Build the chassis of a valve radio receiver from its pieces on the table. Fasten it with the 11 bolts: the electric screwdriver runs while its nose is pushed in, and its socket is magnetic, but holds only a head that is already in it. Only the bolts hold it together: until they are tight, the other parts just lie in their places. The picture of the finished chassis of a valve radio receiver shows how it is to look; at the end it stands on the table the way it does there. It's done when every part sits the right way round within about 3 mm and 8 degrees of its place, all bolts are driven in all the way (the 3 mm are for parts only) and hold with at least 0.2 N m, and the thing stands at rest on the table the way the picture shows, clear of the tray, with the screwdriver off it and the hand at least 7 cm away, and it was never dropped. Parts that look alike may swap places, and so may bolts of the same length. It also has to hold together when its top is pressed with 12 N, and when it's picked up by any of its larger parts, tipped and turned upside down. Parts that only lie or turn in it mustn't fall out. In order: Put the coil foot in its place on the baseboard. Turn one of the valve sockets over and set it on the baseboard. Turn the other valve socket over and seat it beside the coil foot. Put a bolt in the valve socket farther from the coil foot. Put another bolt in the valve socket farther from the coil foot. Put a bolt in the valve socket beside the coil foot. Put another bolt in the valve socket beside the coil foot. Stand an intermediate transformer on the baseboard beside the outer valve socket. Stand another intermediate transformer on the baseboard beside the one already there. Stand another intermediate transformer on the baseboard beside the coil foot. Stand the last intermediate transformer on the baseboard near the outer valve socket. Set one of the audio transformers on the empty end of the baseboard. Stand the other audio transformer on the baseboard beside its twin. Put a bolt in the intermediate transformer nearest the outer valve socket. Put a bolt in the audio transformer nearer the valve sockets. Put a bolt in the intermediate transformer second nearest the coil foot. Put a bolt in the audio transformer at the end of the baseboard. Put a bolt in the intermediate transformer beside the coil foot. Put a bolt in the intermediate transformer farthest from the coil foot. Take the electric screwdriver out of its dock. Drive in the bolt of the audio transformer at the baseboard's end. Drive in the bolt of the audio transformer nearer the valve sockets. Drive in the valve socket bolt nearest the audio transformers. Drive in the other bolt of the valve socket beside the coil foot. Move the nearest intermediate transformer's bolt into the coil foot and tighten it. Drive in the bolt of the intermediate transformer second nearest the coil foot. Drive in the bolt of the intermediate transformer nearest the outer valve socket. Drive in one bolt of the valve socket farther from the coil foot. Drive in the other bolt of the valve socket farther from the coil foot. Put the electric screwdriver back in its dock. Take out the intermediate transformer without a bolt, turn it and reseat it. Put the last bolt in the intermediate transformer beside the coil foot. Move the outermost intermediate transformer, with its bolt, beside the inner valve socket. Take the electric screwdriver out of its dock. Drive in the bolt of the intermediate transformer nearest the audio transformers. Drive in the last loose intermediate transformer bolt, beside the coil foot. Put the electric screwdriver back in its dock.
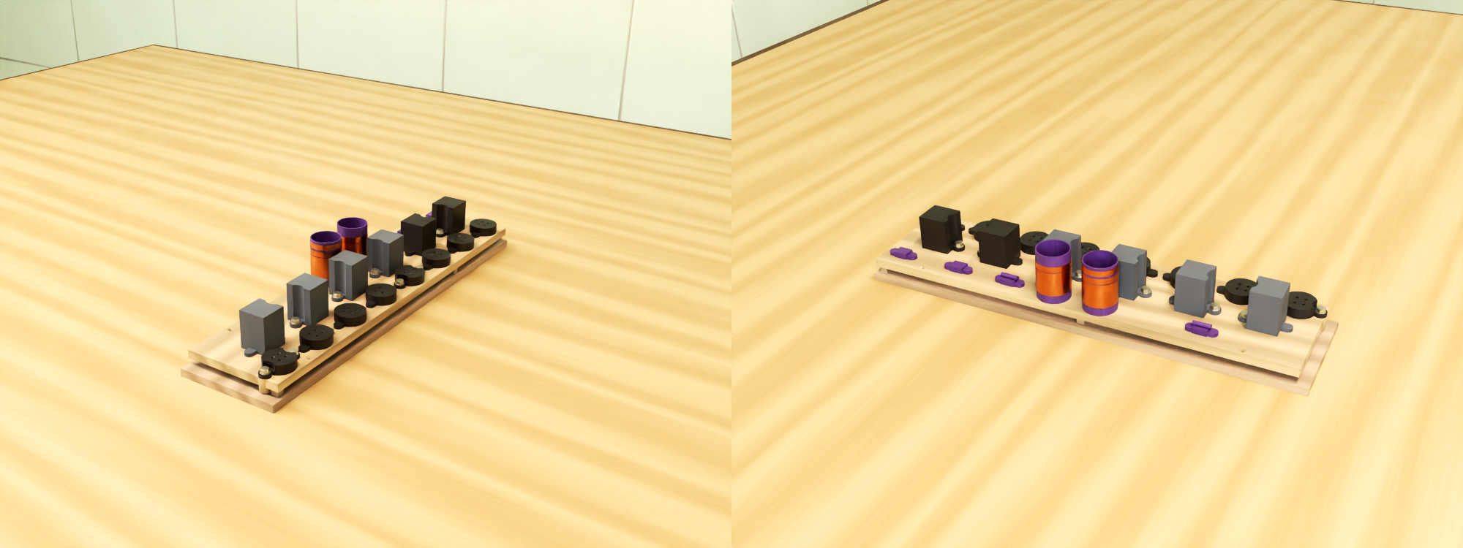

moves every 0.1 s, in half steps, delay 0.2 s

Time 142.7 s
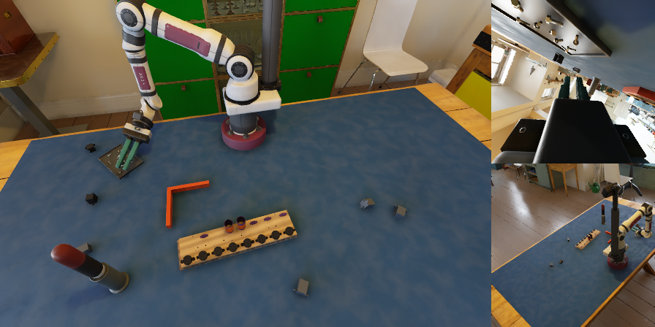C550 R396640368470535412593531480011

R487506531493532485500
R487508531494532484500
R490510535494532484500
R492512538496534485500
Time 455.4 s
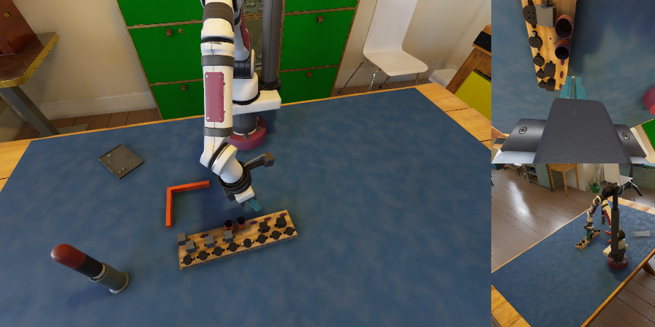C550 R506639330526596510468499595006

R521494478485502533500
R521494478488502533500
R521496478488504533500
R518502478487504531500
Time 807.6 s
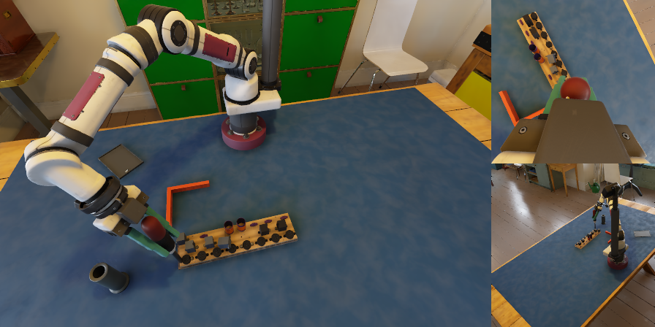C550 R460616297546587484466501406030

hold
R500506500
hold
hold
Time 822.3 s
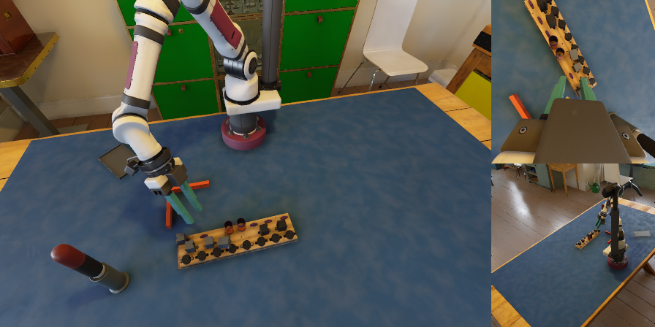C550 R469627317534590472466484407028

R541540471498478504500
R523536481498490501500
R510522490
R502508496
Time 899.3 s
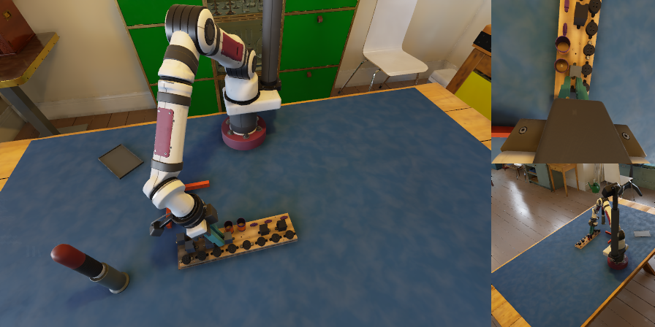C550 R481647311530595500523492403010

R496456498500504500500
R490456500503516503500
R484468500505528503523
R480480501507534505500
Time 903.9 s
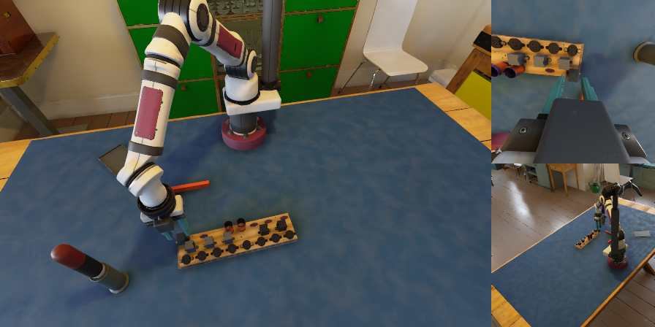C550 R455639311500600500403500478033

R501518502
R500520500
R498518501
R498514501
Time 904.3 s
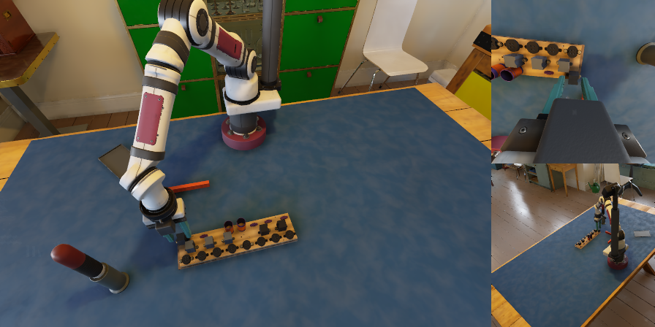C550 R455642311500600500403500478033

R500510500
hold
hold
R499500498500500500467
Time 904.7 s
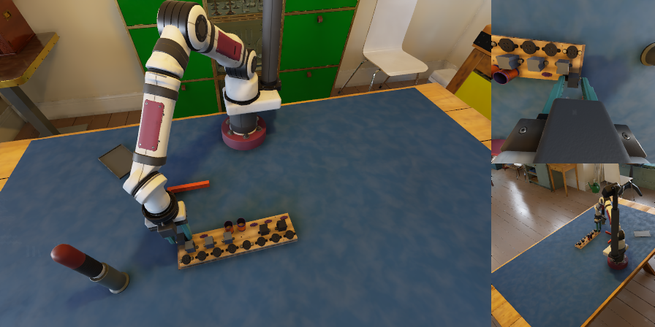C550 R455646311500600500403500478033

hold
R500500500
hold
hold
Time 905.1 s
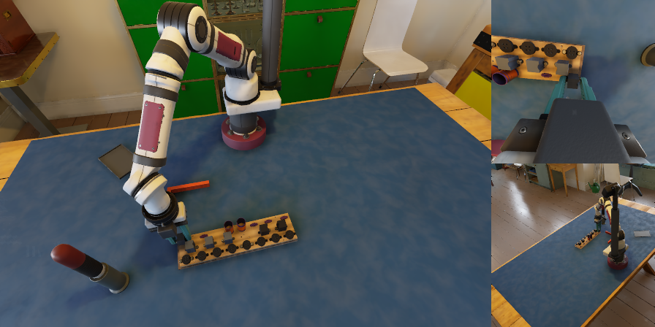C550 R455646311500600500403500478021

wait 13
R500496500
R501478502
R506458501
R531452503
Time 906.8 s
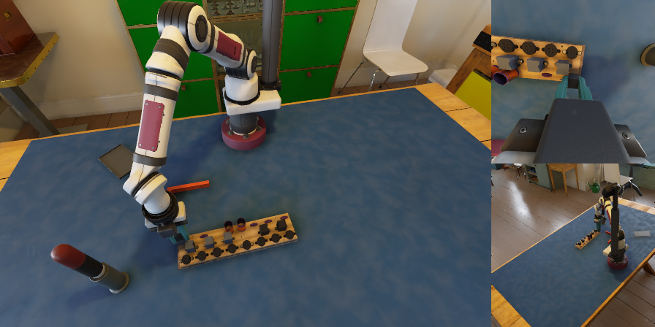C550 R455644311500600500403500478019

R559452506
R580460506
R594470508
R600482508
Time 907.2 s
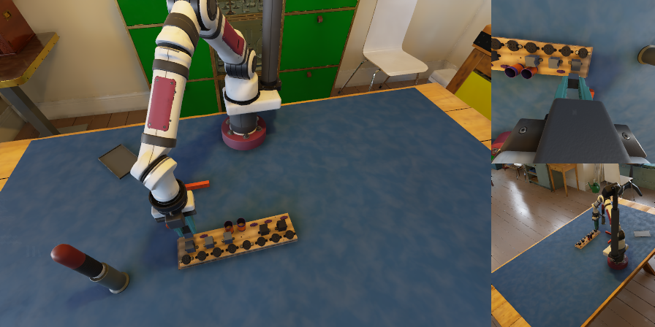C550 R464635312499600499403499478019

R600490508
R599502507
R593514506500502497500
R571524504
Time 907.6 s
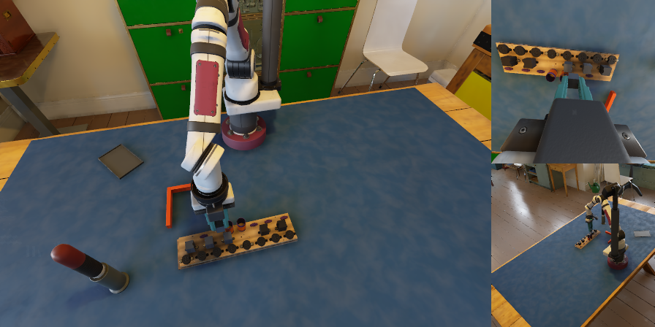C550 R487632313499600500403499478019

R547532503
R521532501
R506530501
R500528500500500500500
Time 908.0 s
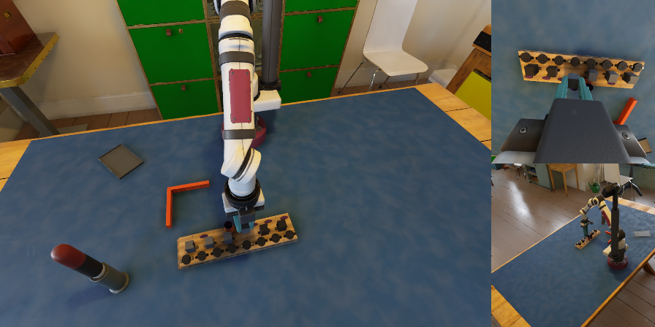C550 R498638314500600500402500478019

R500528500
R500518500
hold
hold
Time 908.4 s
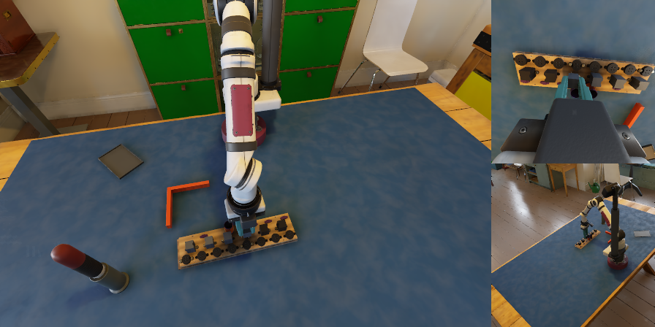C550 R498643314500600500402500478019

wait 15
R500502500
hold
hold
R500504500
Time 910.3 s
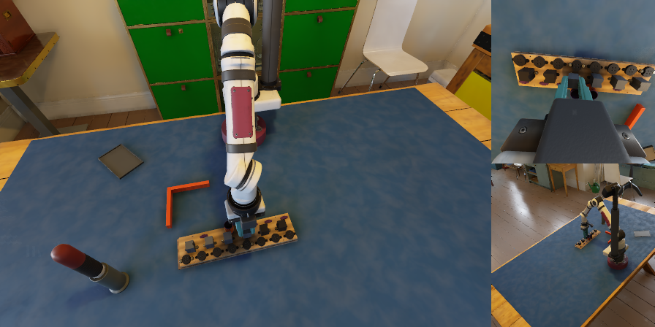C550 R498643314500600500402500478019

R500506500
R499506498
R499506498
R502508499
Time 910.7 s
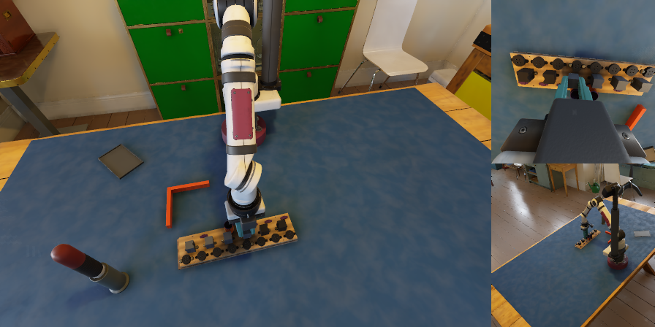C550 R498644314500600500402500478019

R503508500
R500506500
R498504501
hold
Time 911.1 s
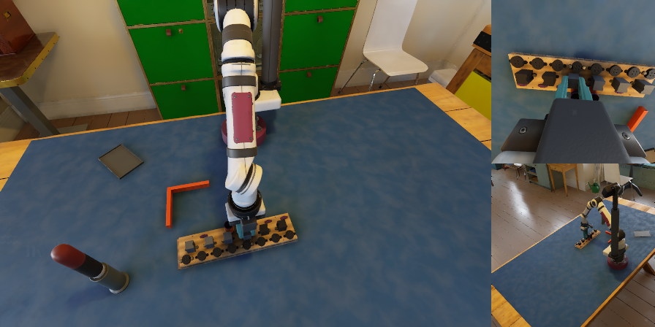C550 R498645314500600500402500478019

hold
hold
hold
hold
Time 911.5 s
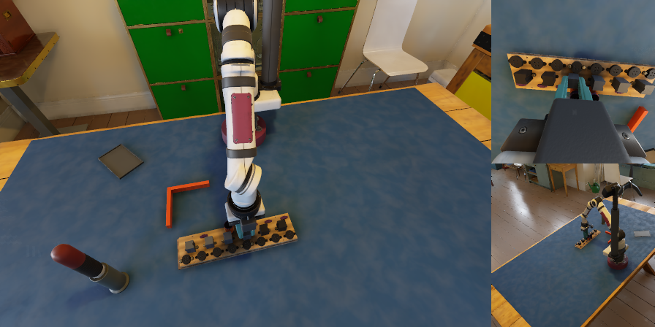C550 R498646314500600500402500478019

hold
hold
hold
hold
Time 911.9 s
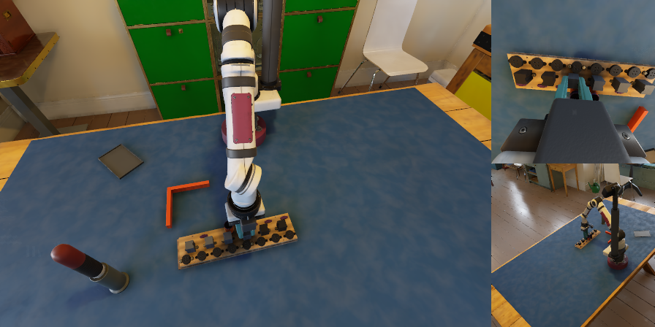C550 R498646314500600500402500478019

hold
hold
hold
hold
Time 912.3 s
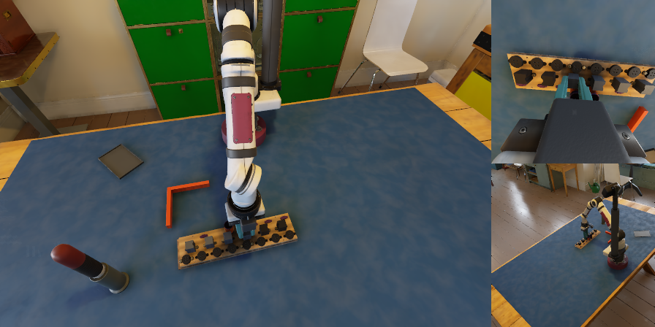C550 R498646314500600500402500478019

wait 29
R500502500500500500515
R500502500500500500510
hold
hold
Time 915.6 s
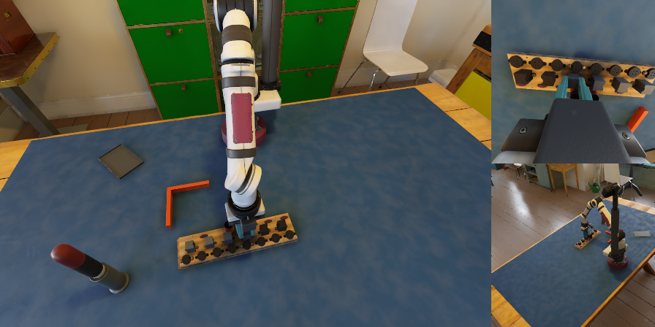C550 R498646314500600500402500478019

hold
R500484500
R500462500
R496450498
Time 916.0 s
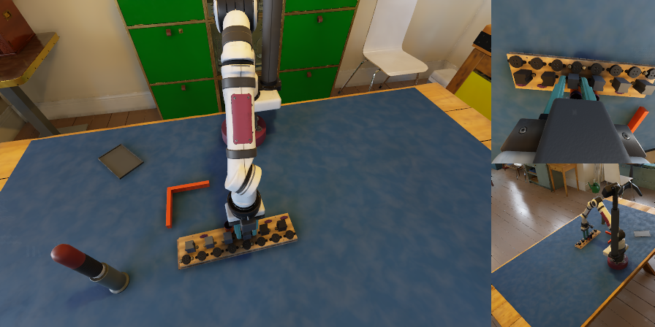C550 R498645314500600500402500478029

R489448496497502500500
R463452489493510501500
R428456482486516501527
R404462478481520502500
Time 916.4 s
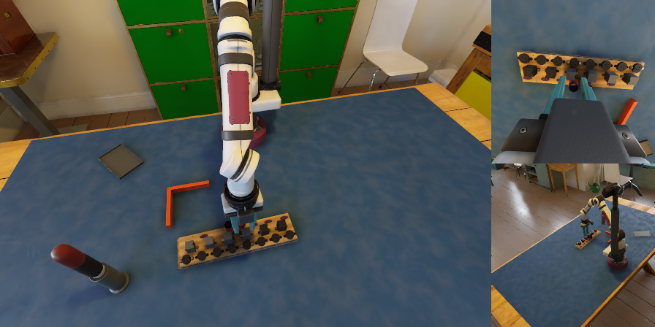C550 R496635313500600498402500480029

R397468476480522501500
R395470473478522502500
R395472473477522503500
R393474474477524503500
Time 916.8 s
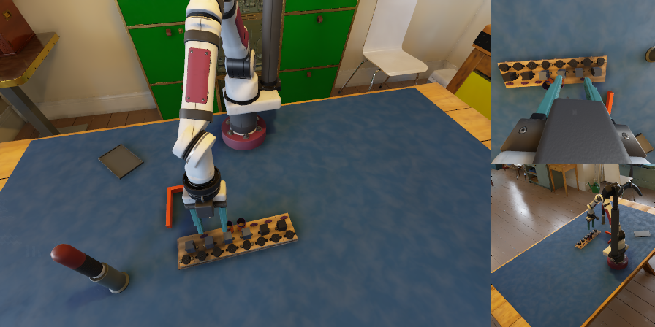C550 R476627308499599485400498495051

R392476473478524502500
R389478472478524505500
R386478472478524505500
R387480474477524503500
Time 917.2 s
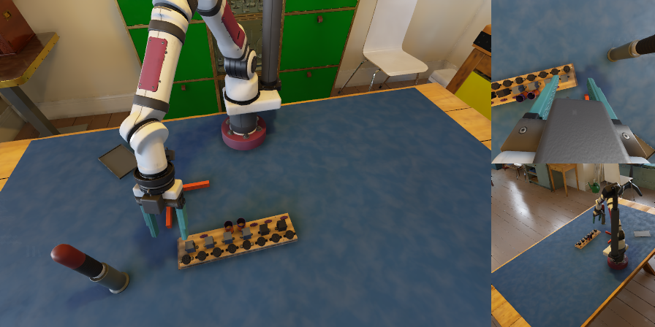C550 R453622303494595470401498512056

R390480474477522503500
R408484477481520502500
R431490482487516503500
R459494487490510503500
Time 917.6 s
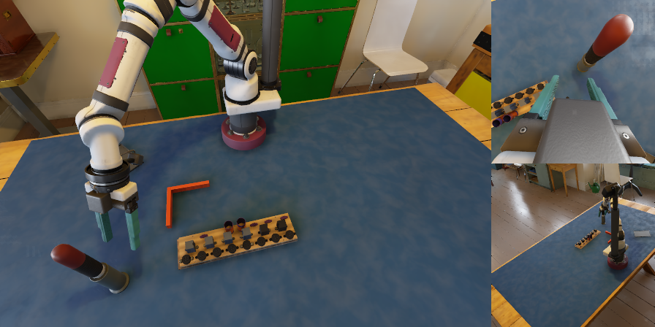C550 R428617297486589456405500530056

R483498496
hold
hold
hold
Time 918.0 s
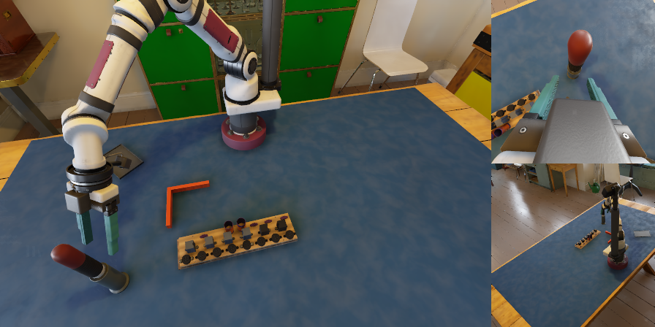C550 R422616295484587453406501534056

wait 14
R499500496
R493506479
R488510466
R484512459
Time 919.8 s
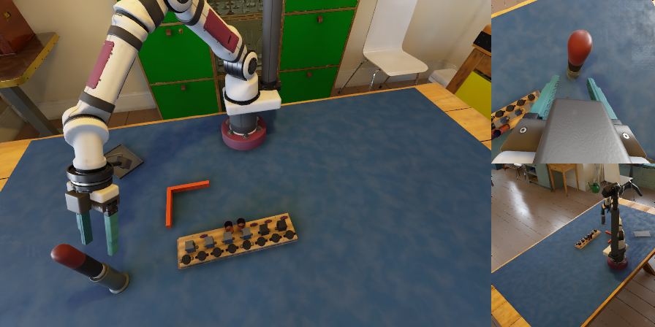C550 R422616295483586453406501534056

R484512459498500501500
R485510463
R487508469496500501500
R493506482
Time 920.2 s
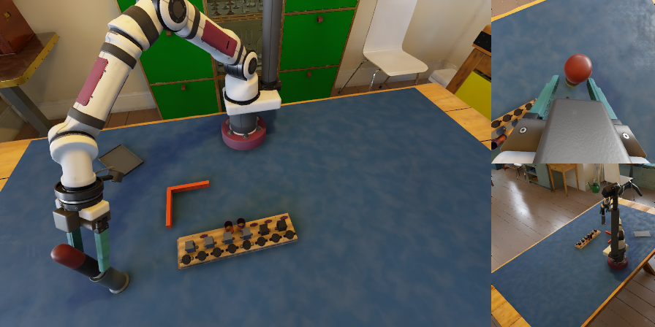C550 R419619287483587453406500534056

hold
R500500497500500500500
R502498499500500500460
R500500500500500500460
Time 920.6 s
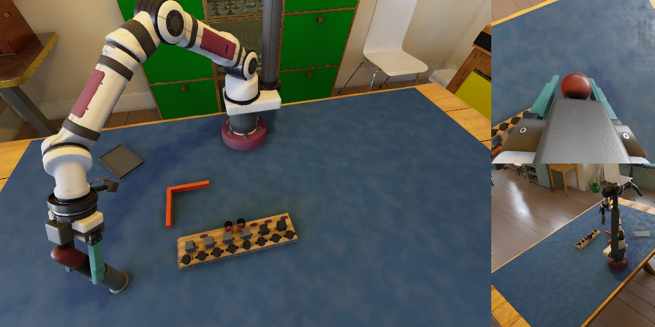C550 R418620283483586452406501534056

R500500500500500500460
R500500500500500500460
hold
hold
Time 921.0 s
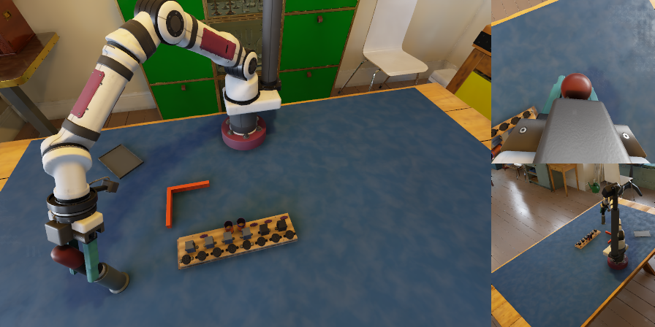C550 R417620283483586452406500534030

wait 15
R502496499
R502482499502500499500
R500464497
R499446498
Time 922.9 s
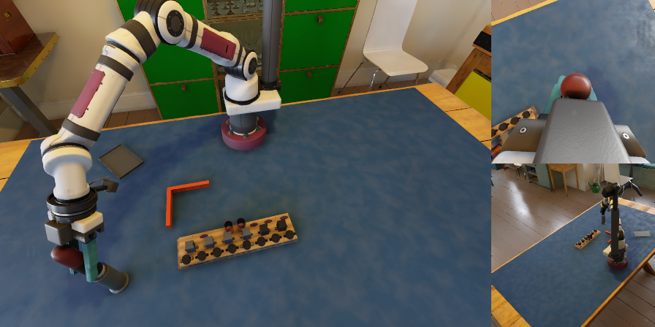C550 R418619283483586452406500534030

R498432501
R498416501
R500402500
R508400504500496500500
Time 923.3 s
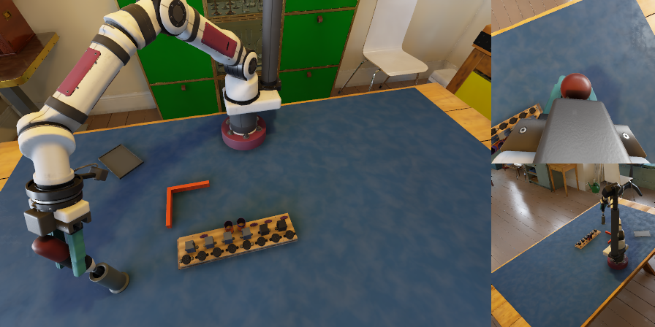C550 R417607283483586453406500534030

R525414508500490500500
R559448519500480500500
R588484528500472500500
R600506534502468499500
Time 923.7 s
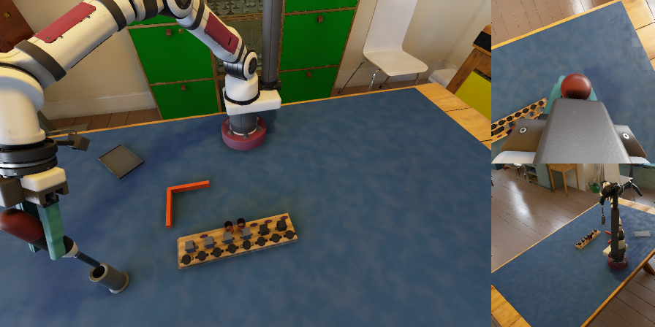C550 R424588285487586451404500527030

R603516534502466499500
R605520536502464499500
R605522536502464499500
R603524534502466499500
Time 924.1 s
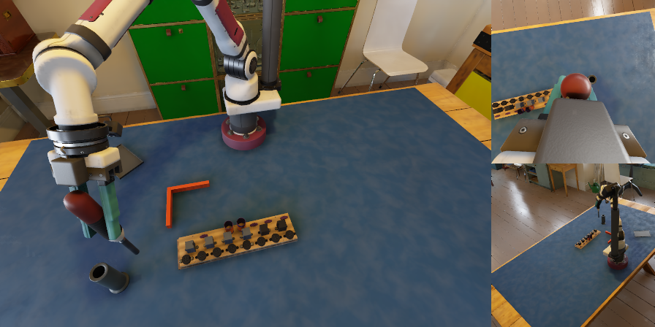C550 R443590291496586449400500506030

R600528534503466497500
R600530534503466497500
R600530534502466499500
R600532537502466499500
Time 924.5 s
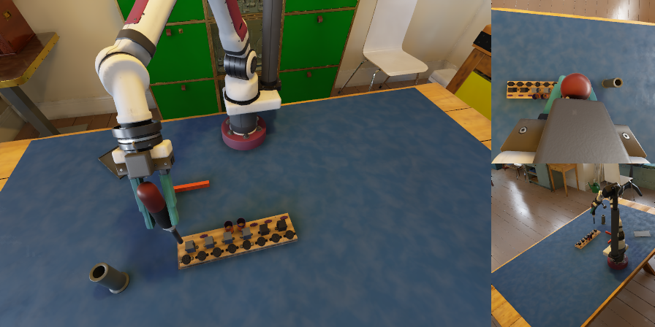C550 R465596298509586451402500482030

R597534536502468499500
R590538534502470499500
R577544530502472499500
R548548520502482499500
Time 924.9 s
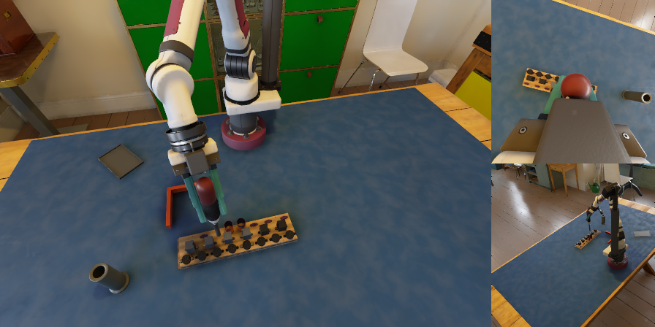C550 R486603306520587454409500459030

R518544509
R503526503
hold
hold
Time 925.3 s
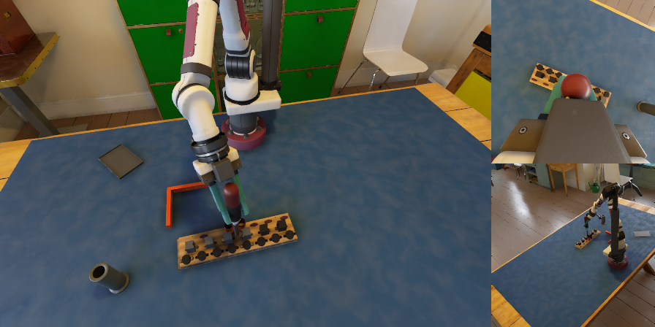C550 R494612309525587457413501450030

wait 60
R501498502
R503500503496500498500
R502502506493500498500
R505502506496500498500
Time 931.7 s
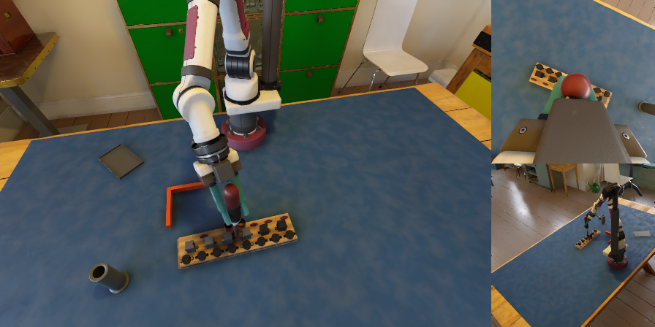C550 R494613309525587457413500450030

R510502502
R510502500
R506502501
R503502500
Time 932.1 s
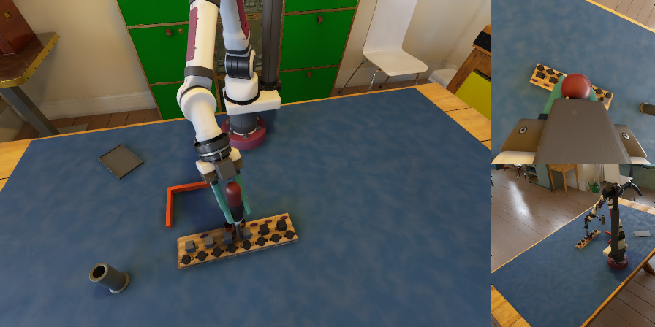C550 R495613310526585454413500450030

R500502500
R497502500
R494504499
R499502498
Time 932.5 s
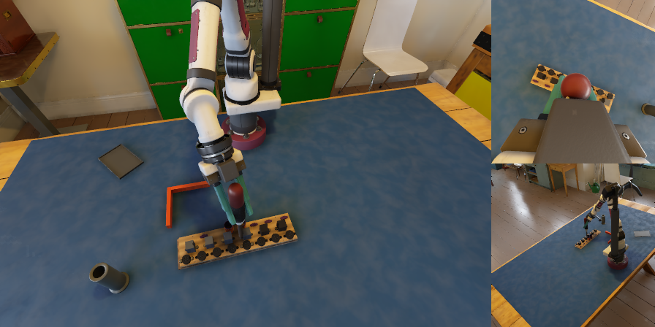C550 R496614310526585455413500450030

R503500497
R506502501
R503502503
R500500503
